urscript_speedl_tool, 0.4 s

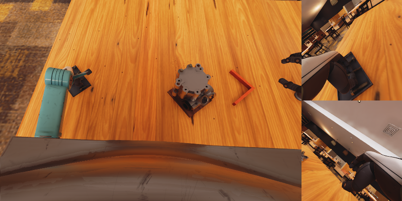R 410 363 255, -24 64 73, -21 -77 61, 48, tips 15 16 124, 21 78 125, 4 79 125. L -341 596 357, 7 99 7, 65 0 -76, 0, tips 18 -37 106, 19 -54 107, 7 -44 66. Base. Head 3 66. Camera 594, 0 92 40, 100 0 0

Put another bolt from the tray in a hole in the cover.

speedl(in_tool([0.000, 0.000, 0.000, 0.00, 0.00, 0.00]), a=5) # right
rq_move(127) # right
set_thumb([0.000, 0.000, 0.000]) # right
set_index([0.000, 0.000, 0.000]) # right
set_middle([0.000, 0.000, 0.000]) # right
speedl(in_tool([0.006, 0.004, -0.023, 0.00, -0.02, 0.02]), a=5) # left
rq_move(255) # left
set_thumb([0.000, 0.000, 0.000]) # left
set_index([0.000, 0.000, 0.000]) # left
set_middle([0.000, 0.000, 0.000]) # left
set_base([0.000, 0.000, 0.000])
set_head([0.00, 0.00])
